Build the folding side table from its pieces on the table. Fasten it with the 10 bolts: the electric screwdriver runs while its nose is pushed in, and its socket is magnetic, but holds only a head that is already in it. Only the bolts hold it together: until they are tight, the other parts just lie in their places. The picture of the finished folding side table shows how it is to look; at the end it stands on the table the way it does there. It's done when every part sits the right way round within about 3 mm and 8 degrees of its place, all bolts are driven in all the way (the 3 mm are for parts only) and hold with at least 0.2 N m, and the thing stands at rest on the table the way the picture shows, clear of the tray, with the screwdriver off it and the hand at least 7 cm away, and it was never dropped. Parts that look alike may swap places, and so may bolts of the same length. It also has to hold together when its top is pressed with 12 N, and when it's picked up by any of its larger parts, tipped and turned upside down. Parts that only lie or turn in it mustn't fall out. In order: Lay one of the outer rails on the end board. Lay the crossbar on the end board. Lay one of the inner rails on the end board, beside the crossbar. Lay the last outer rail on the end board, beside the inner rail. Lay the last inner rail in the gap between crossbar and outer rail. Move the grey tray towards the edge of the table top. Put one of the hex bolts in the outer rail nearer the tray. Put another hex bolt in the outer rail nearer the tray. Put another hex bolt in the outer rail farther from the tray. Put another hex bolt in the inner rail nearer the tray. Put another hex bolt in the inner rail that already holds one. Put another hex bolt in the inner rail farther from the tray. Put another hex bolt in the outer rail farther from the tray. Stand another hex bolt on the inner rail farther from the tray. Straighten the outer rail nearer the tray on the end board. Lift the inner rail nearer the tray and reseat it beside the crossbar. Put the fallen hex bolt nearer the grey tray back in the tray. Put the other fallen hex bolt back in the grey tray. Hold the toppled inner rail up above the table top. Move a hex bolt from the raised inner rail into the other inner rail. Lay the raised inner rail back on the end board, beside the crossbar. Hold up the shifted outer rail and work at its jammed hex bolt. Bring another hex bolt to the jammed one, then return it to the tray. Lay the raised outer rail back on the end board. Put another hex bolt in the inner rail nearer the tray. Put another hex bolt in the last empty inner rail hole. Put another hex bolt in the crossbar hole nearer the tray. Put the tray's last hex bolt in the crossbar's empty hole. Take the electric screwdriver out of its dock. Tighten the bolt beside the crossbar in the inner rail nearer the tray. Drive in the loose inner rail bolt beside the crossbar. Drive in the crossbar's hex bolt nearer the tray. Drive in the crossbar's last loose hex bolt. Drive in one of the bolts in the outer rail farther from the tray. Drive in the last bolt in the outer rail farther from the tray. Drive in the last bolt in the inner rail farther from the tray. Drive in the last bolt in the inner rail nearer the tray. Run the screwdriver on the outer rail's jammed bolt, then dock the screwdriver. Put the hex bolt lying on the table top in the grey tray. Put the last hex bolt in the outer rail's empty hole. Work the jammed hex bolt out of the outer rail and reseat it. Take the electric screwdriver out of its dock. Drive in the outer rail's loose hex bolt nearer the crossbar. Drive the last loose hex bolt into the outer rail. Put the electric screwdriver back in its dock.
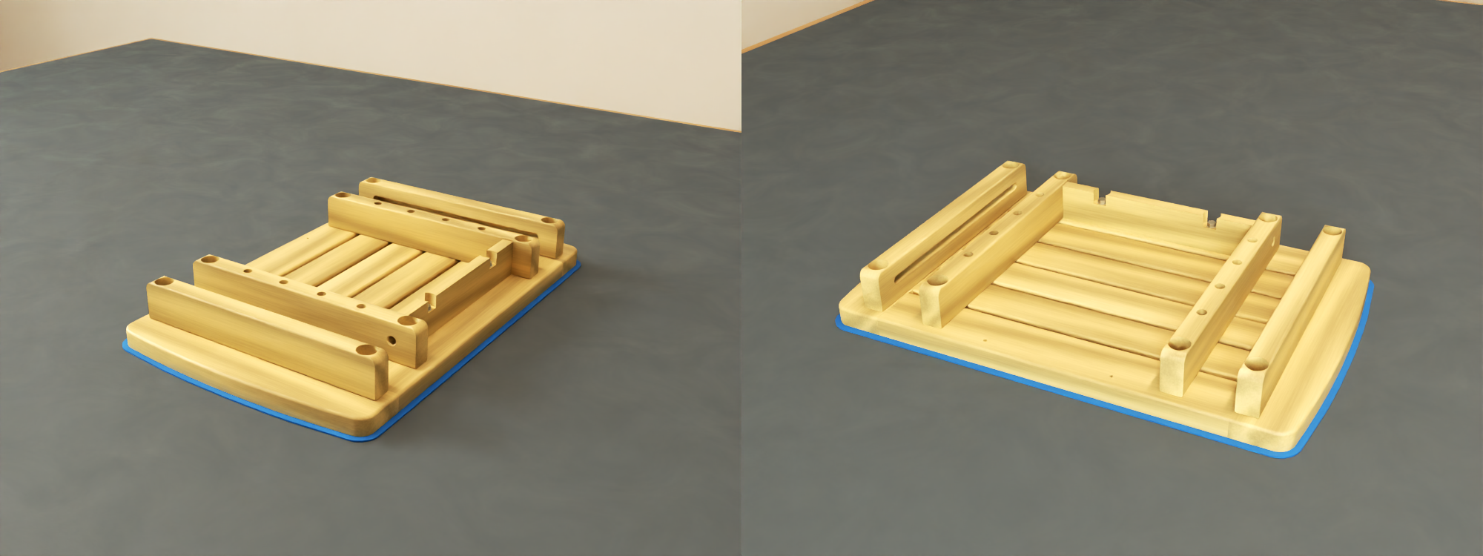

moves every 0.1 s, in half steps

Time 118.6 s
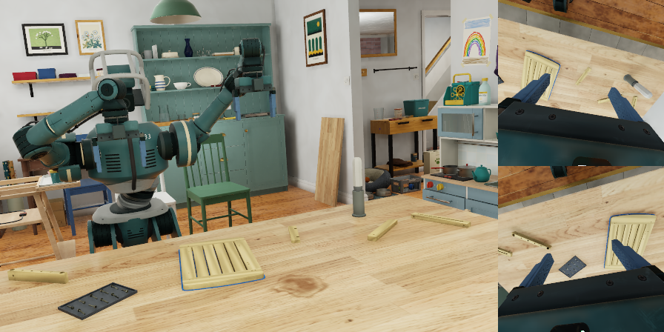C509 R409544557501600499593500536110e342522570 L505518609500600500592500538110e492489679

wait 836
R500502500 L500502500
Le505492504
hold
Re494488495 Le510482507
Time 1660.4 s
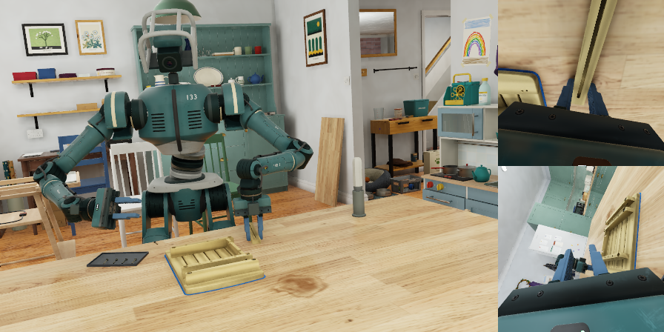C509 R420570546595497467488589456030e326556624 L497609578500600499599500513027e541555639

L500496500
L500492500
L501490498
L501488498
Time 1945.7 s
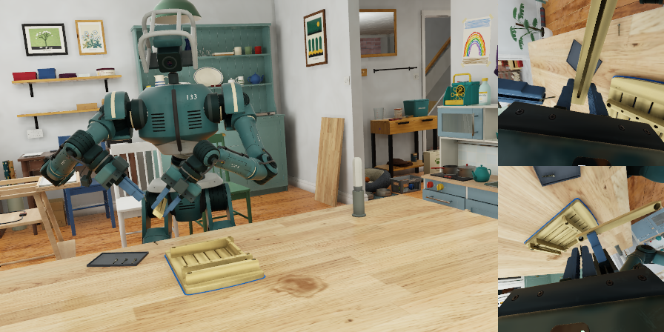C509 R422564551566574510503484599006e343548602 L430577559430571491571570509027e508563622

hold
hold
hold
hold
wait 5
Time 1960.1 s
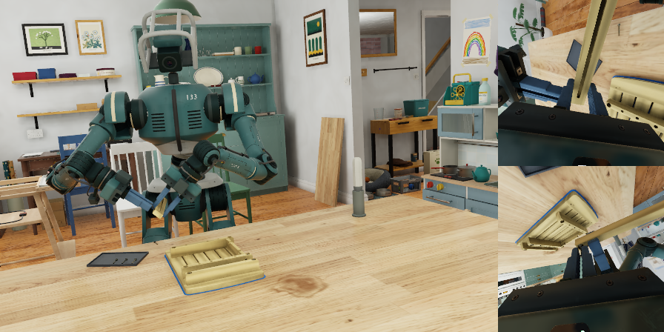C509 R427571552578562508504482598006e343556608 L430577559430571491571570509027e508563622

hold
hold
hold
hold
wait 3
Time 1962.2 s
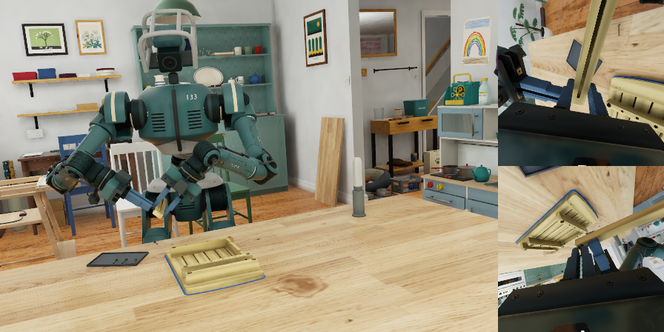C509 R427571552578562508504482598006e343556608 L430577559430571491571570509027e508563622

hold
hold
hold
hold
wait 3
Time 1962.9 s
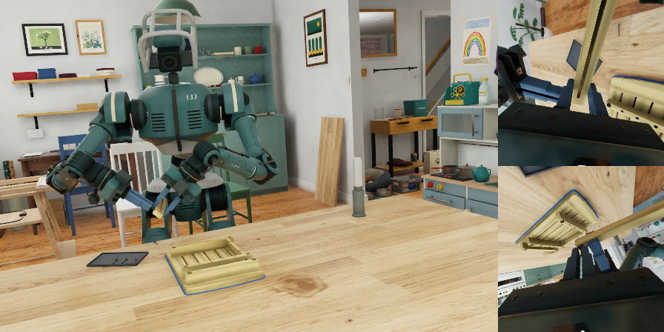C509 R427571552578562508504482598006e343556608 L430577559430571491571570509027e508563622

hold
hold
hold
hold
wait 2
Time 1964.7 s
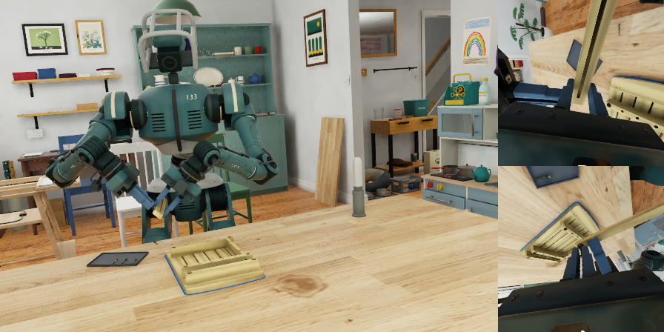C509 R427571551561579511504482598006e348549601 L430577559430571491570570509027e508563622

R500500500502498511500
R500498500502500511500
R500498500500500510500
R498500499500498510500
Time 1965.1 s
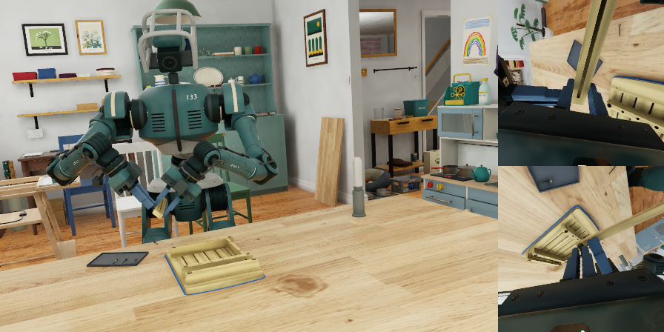C509 R428570552556582512505482598006e349547599 L430577559430571491570571509027e508563622

R498500499500498510500
R498500499500498513500
R498500499
hold
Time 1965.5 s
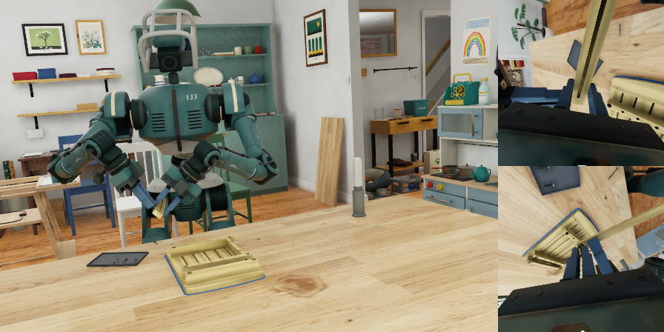C509 R428570551550585513505482598006e351545597 L430577559430570491570571509027e508563623

hold
R500498500499500504500
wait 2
R498500499
hold
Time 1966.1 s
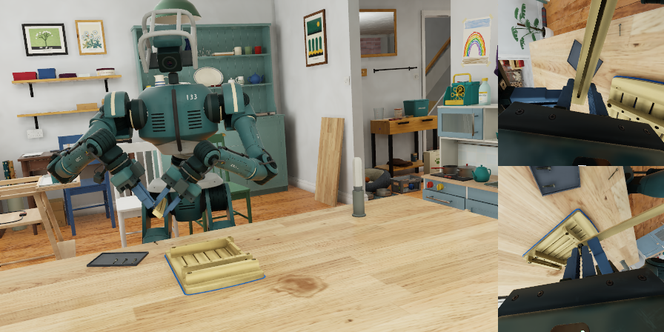C509 R428570551550586513505482598006e351545597 L430577559430571491570571509027e508563623

hold
hold
hold
hold
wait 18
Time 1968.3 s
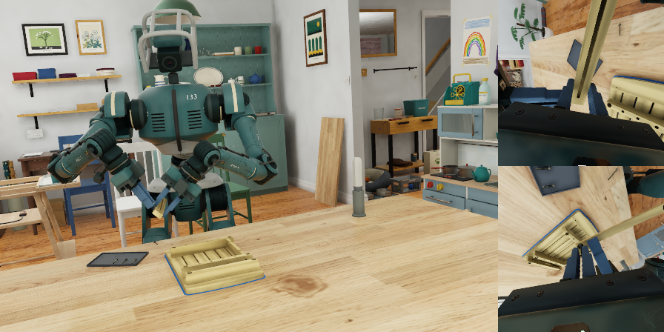C509 R428570551549586513505482598006e351545597 L430577559430571491570571509027e508563622

hold
hold
hold
hold
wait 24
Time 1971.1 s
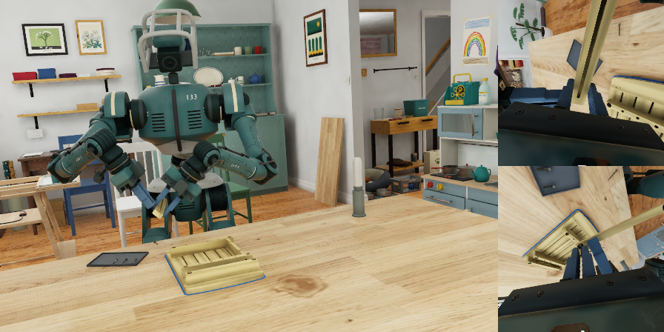C509 R428570551549586513505482598006e352545597 L430577559430571491570570509027e508563622

hold
hold
hold
hold
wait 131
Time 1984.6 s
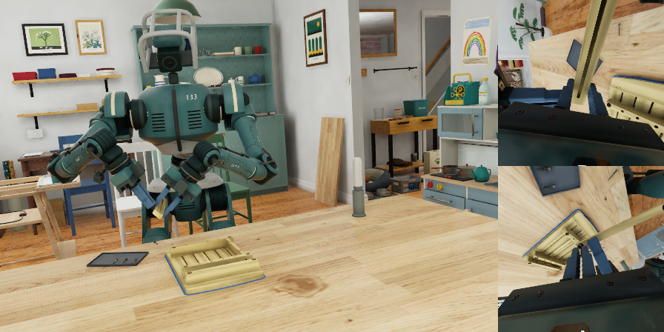C509 R428570551549586513505482598006e352545597 L430577559430571491571570509027e508563622

hold
hold
hold
hold
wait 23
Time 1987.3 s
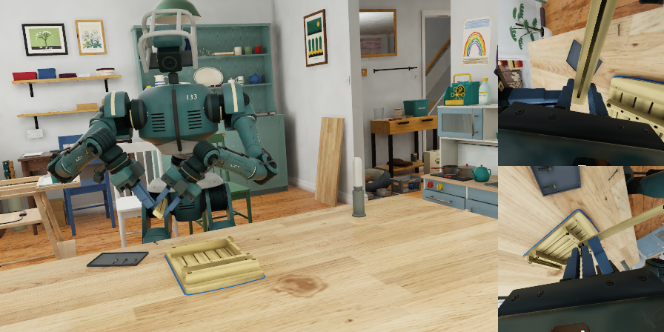C509 R427570551549586513505482598006e351545597 L430577559430571491571570509027e508563622

hold
hold
hold
hold
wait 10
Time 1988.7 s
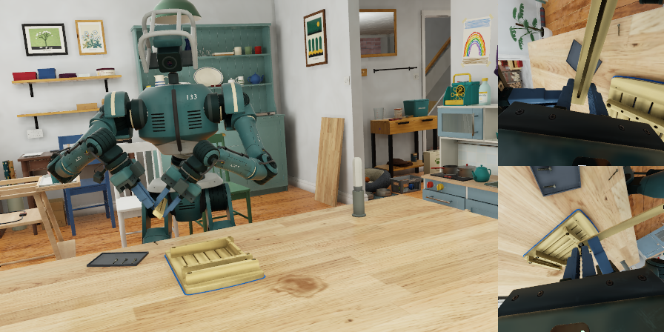C509 R427570551549586513505482598006e351545597 L430577559430571491571570509027e508563622

hold
hold
hold
hold
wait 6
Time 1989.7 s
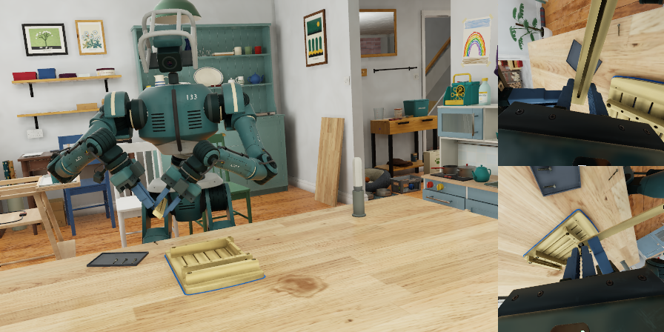C509 R427570551549586513505482598006e351545597 L430577559430571491571570509027e508563622

hold
hold
hold
hold
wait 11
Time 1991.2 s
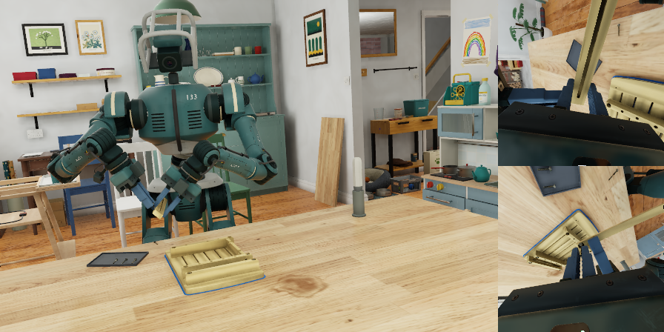C509 R427570551549586513505482598006e351545597 L430577559430571491571570509027e508563622

R500500500500500497500
hold
R500498500501500496500
R500498500501500496500
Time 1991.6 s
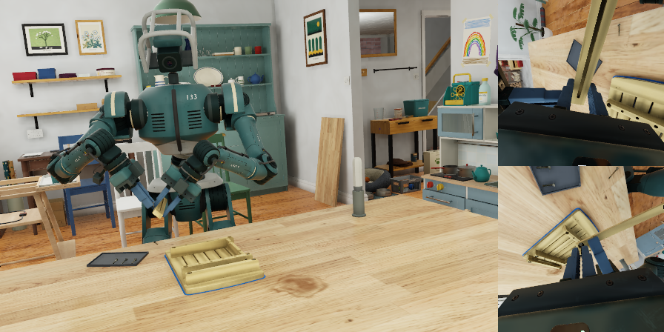C509 R427570551551585513505482598006e351545597 L430577559430571491571570509027e508563622

R500496500499502494500
R498496499
R498496499501500496500
R497496498501500496500
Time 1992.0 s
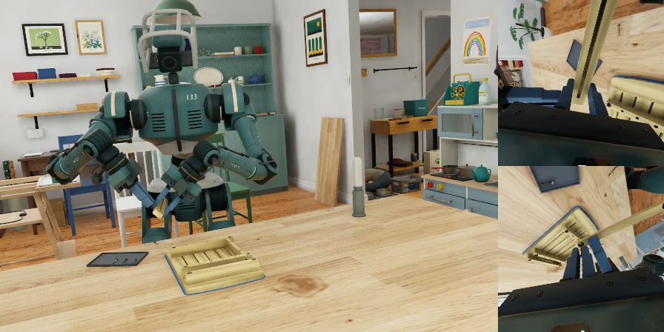C509 R427569551554583513504482598006e350546598 L430577559430571491571570509027e508563622

R496496499499502494500
R497494500
R497496500500500497500
R497496500
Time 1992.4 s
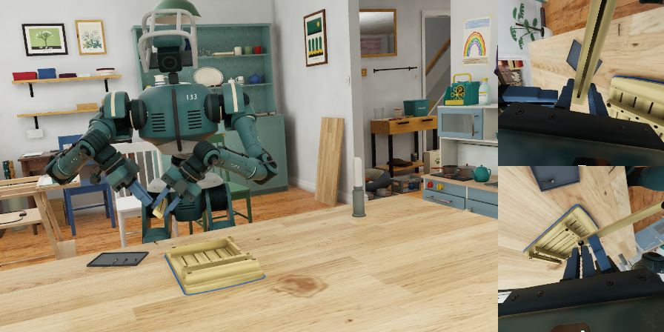C509 R426568551556582512505482598006e349546599 L430577559430571491571570509027e508563622

R497498500
hold
hold
hold
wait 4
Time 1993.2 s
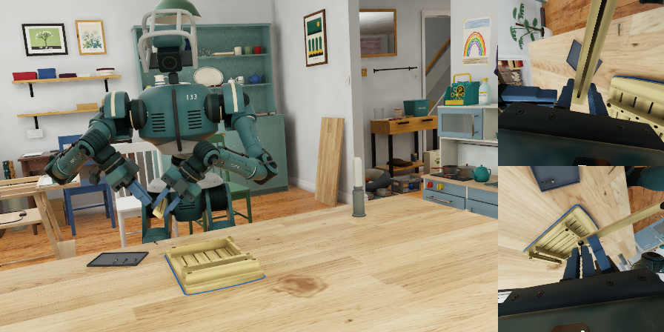C509 R426568551556582512505482598006e349546599 L430577559430571491571570509027e508563622

hold
hold
hold
hold
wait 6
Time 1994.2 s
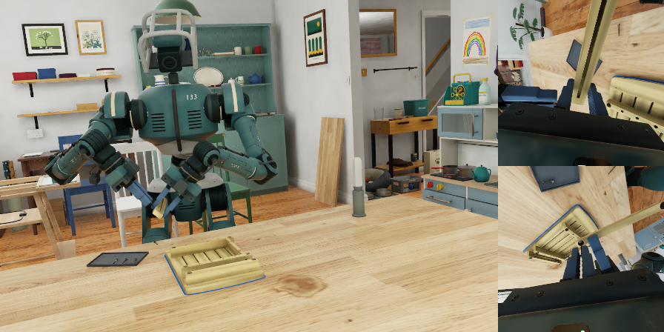C509 R426568551556582512505482598006e349546599 L430577559430571491571570509027e508563622

hold
hold
hold
hold
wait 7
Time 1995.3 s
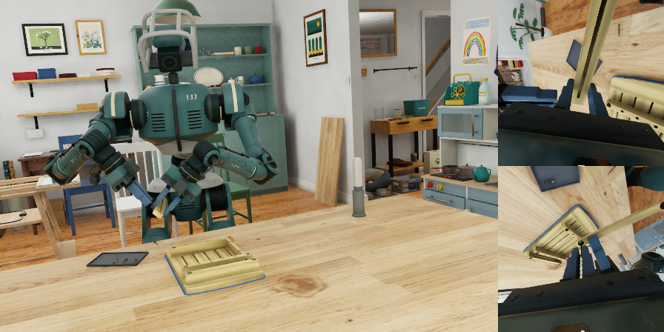C509 R426568551556582512505482598006e349546599 L430577559430571491571570509027e508563622

hold
hold
hold
hold
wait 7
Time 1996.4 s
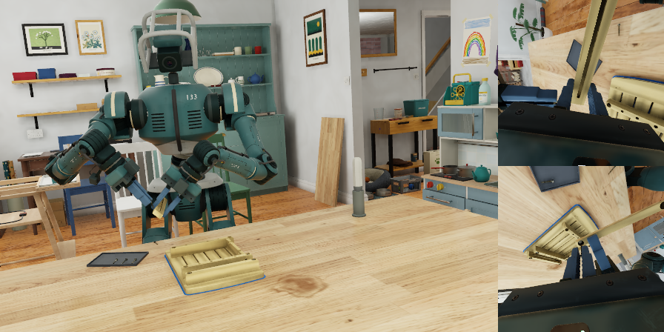C509 R426568551556582512505482598006e349546599 L430577559430571491571570509027e508563622

hold
hold
hold
hold
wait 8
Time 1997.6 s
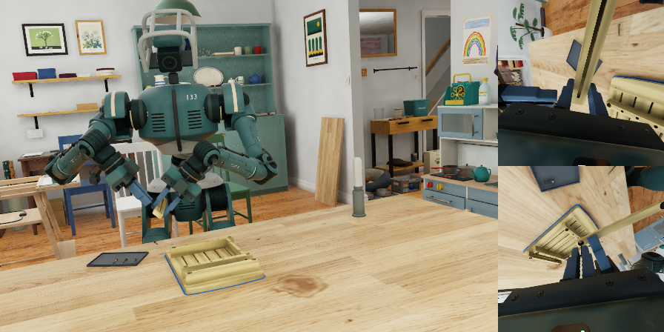C509 R426568551556582512505482598006e349546599 L430577559430571491571570509027e508563622

hold
hold
hold
hold
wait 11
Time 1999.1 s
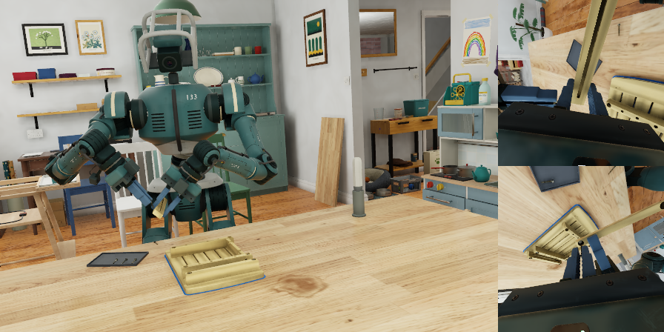C509 R426568551556582512505482598006e349546599 L430577559430571491571570509027e508563622

hold
hold
hold
hold
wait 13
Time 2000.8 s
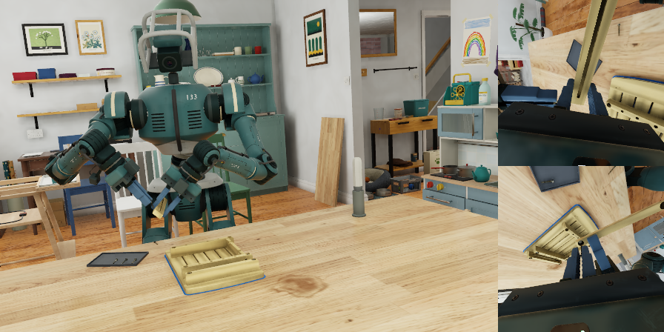C509 R426568551556582512505482598006e349546599 L430577559430571491571570509027e508563622

hold
hold
hold
hold
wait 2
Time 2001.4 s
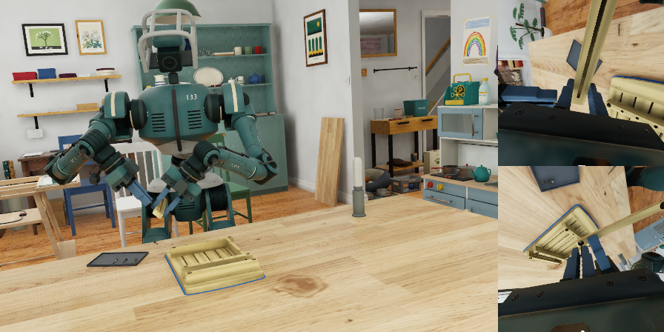C509 R426568551556582512505482598006e349546599 L430577559430571491571570509027e508563622

hold
hold
hold
hold
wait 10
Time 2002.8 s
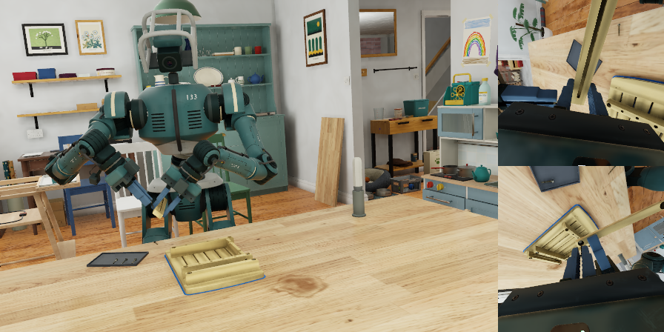C509 R426568551556582512505482598006e349546599 L430577559430571491571570509027e508563622

hold
hold
hold
hold
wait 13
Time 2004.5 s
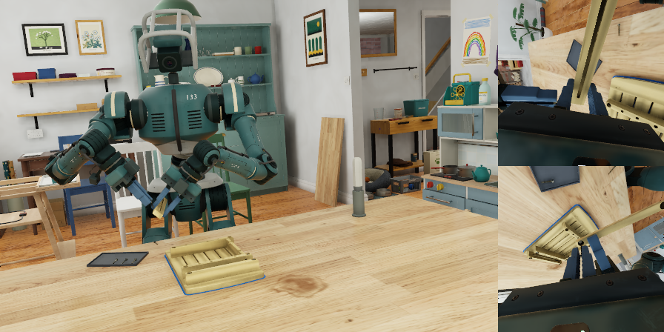C509 R426568551556582512505482598006e349546599 L430577559430571491571570509027e508563622

hold
hold
hold
hold
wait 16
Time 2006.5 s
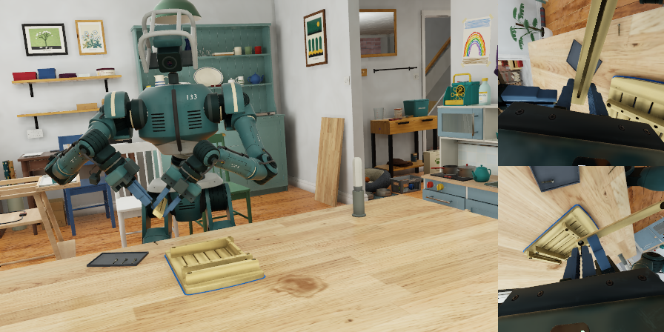C509 R426568551556582512505482598006e349546599 L430577559430571491571570509027e508563622

hold
hold
hold
hold
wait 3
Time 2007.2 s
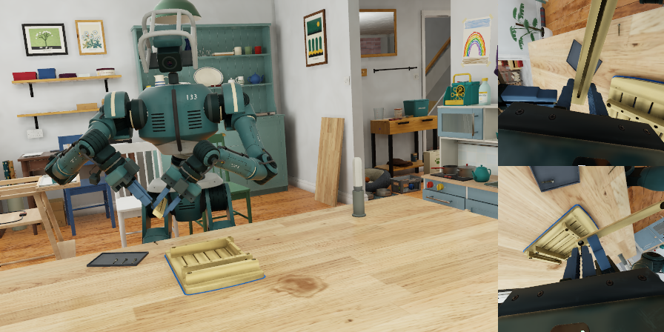C509 R426568551556582512505482598006e349546599 L430577559430571491571570509027e508563622

hold
hold
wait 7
R498498499499500494500
R497496500498498489500
